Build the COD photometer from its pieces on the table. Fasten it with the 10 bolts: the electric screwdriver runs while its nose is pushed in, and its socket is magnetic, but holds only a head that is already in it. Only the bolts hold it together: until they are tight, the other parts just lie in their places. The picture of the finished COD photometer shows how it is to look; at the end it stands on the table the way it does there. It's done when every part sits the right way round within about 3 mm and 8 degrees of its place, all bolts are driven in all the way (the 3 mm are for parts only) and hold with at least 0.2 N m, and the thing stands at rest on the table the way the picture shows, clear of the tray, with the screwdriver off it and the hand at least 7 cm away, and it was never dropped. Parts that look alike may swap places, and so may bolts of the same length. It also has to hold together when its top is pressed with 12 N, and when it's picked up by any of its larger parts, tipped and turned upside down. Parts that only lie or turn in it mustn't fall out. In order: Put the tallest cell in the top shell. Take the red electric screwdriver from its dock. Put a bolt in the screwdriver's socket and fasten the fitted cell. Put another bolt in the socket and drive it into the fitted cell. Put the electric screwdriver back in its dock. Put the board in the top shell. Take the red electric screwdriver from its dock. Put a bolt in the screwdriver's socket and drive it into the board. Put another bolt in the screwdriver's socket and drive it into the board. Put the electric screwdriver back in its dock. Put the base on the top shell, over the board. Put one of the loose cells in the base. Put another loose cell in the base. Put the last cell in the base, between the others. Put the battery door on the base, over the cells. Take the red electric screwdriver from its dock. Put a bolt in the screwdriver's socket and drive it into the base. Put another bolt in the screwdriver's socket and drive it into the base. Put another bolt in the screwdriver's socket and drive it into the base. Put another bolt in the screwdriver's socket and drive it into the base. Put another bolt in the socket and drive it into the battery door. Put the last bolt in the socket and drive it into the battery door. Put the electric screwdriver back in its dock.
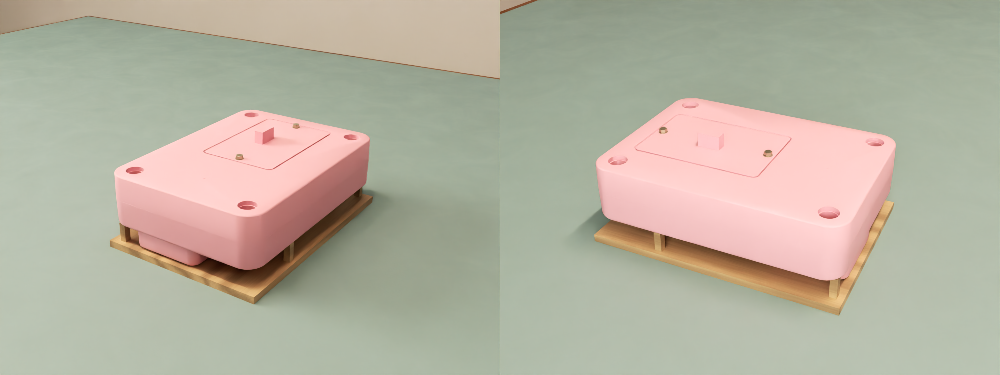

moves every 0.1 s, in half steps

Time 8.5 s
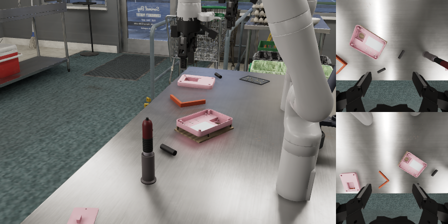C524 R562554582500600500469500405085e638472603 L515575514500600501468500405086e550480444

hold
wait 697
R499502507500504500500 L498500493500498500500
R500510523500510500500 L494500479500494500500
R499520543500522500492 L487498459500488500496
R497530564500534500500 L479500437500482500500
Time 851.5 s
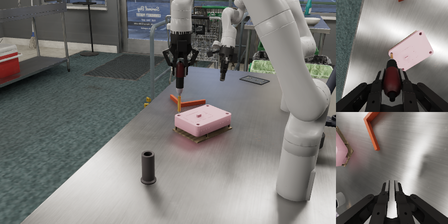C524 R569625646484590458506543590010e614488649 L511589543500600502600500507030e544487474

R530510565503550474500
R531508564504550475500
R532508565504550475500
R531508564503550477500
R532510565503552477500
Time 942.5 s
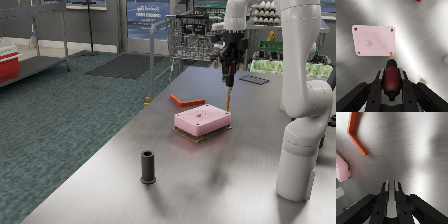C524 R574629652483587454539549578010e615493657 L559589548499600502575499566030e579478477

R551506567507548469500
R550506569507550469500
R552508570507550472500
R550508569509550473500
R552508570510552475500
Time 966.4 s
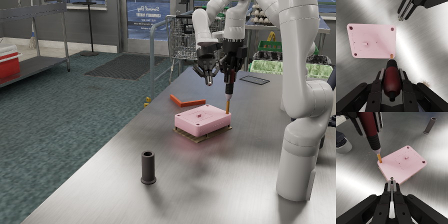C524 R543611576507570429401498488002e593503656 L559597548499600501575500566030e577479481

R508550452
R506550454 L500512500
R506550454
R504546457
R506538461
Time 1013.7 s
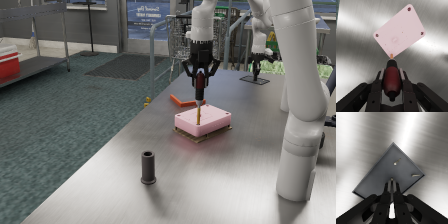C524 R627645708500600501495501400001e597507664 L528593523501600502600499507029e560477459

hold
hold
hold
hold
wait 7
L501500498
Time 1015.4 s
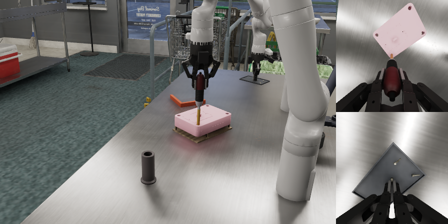C524 R627645708500600501495501400001e597507664 L528594522501600502600499507029e560478459

L500502500
L500502500
L500502500
hold
L500500500
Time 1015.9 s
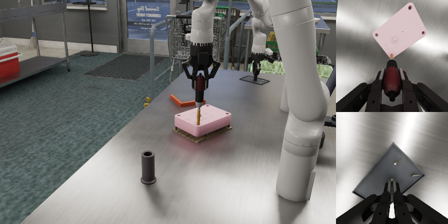C524 R627645708500600501495501400001e597507664 L528595522501600502600499507029e560478459

hold
hold
hold
hold
hold
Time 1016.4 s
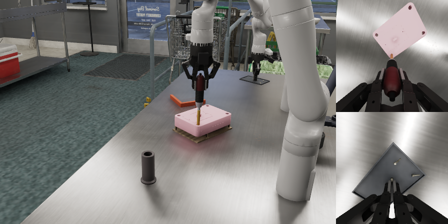C524 R627645708500600501495501400001e597507664 L528595522500600502600499507029e560478460

hold
hold
hold
hold
hold
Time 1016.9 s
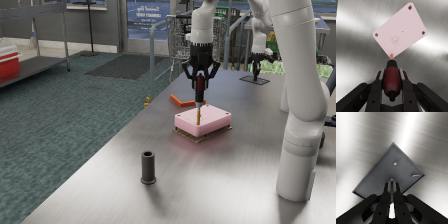C524 R627645708500600501495501400001e597507664 L528595522500600502600499507029e560478460

hold
hold
hold
hold
hold
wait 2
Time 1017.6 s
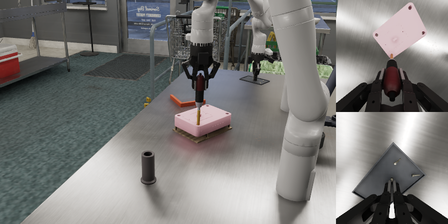C524 R627645708500600501495501400001e597507664 L528595522501600502600499507029e560478460

hold
hold
hold
hold
hold
hold
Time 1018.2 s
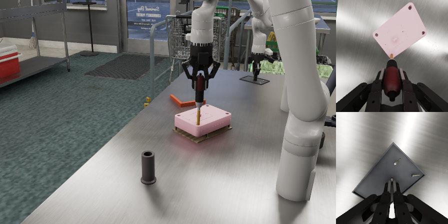C524 R627645708500600501495501400001e597507664 L528595522500600502600499507029e560478460

hold
hold
hold
hold
hold
hold
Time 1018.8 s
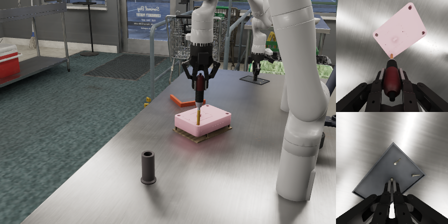C524 R627645708500600501495501400001e597507664 L528595522500600502600499507029e560478460

hold
hold
hold
hold
hold
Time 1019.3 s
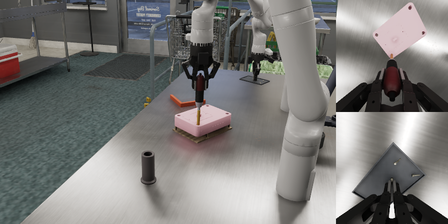C524 R627645708500600501495501400001e597507664 L528595522501600502600499507029e560478460

hold
hold
hold
hold
hold
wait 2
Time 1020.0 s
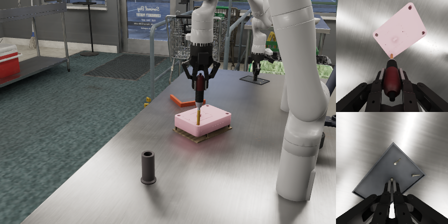C524 R627645708500600501495501400001e597507664 L528595522500600502600499507029e560478460

R500496500
R500480500
R497466497500496500500
R484466487498484499500
R470476473494472498500
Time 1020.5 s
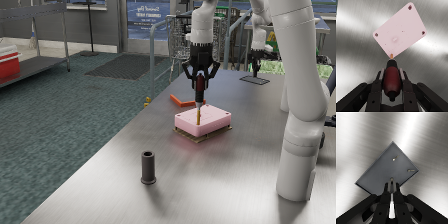C524 R625639706500600500503500400001e597503660 L528595522501600502600499507029e560478459

R456484462493458499500
R448490453492448501500
R443494446490444502500
R443492446490444502500
R443492446489444504500
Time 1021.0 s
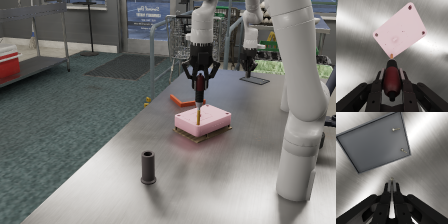C524 R612636693501600493548493413001e595498651 L528595522501600502600499507029e560478460

R442492448489444504500
R443492449489444504500e490490471
R443490449489444507500
R445492448489444507500
R446492446491444508500
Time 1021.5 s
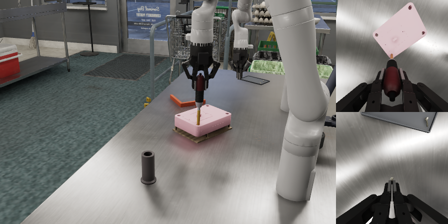C524 R597634680502599484585490449001e594495643 L528595522501600502600499507029e560478460

R446492446490446510500
R449492446488446511500
R448492443488446511500
R448490443490446512500
R453492444489446514500
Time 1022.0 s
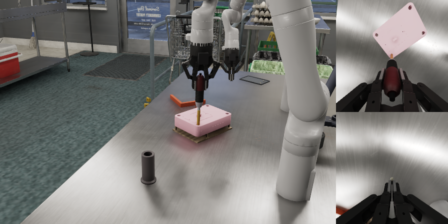C524 R583632665502597476600497497001e594492639 L528595522501600502600499507029e560478460

R456492444487446516500
R455492441487446516500
R455490441489448517500
R457490439489448517500
R458490438489448517500
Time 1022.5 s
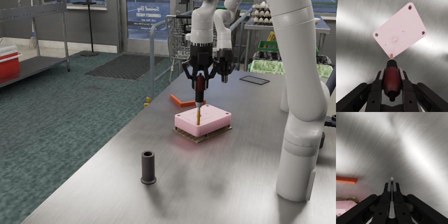C524 R572630649503595468589513545001e595491637 L528595522501600502600499507029e560478460

R459492436489448520500
R462492436489448520500
R466492437488448521500
R465490435488448521500
R466492437487450523500
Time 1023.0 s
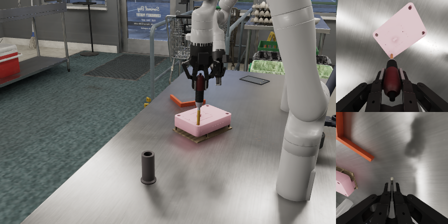C524 R562627633503592460554532578001e596490636 L528595522501600502600499507029e560478460

R466492434487450523500
R469492434487450523500
R470490432488450524500
R473492432487450526500
R473492432486452527500e492506501
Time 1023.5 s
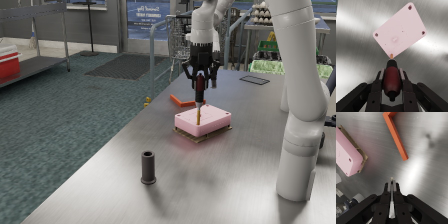C524 R554625615505588452506548588001e594492637 L528595522500600502600499507029e560478460

R474492430486452527500
R475490429487452528500
R477490427487452528500 L500502500
R477492427489454530500 L500504500
R479492427488454531500 L500504500
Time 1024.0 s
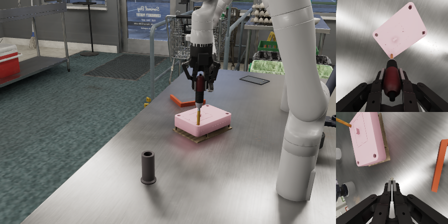C524 R547623596505583445456551574001e591494638 L528596522501600502600499507029e559478460

R481490428486454530500 L500502500
R481490428485456531500 L500502500
R482492424486456533500 L500504500
R484492425488456534500
R484490425488456534500 L500506500
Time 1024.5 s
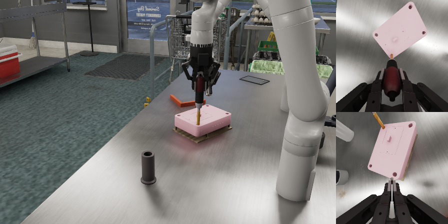C524 R542621576506578438418539541001e587498640 L528596522501600502600499507029e559478460

R484490425485458534500 L502510501
R485490423485458534500 L502512501500500500500
R484492425485458537500 L500512500
R484492425487458538500
R487492427487462536500 L501510498
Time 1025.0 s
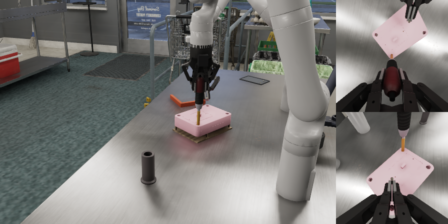C524 R538619558507573432401514506001e580505643 L528597522501600502600499507029e558478460

R489498434488468531500 L501510498
R493520445492480519500
R498538458497490507500
R504544467499498502500
R503538477 L501512498
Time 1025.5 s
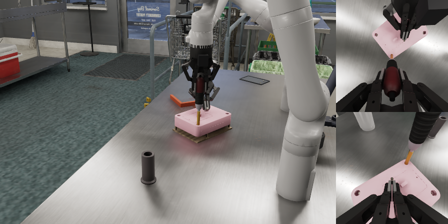C524 R537624544508570429401499488001e570514643 L528597522501600502600499507029e558478460

R503526487 L501512498500500500500
R500516497
R499510504
R500508503
R499506502
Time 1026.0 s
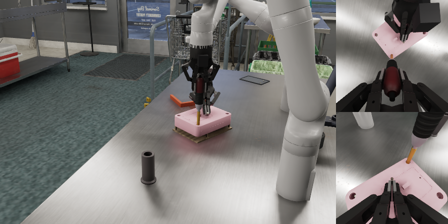C524 R537628543507570429401499489001e568517643 L528597522501600502600499507029e558478461

hold
hold
R499506502502500501500
hold
hold
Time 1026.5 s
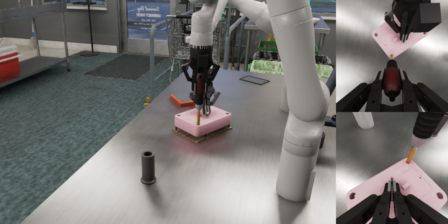C524 R537628543507570429401498489001e568517643 L528597522501600502600499507029e558478461

hold
hold
L501510498
hold
L501512498
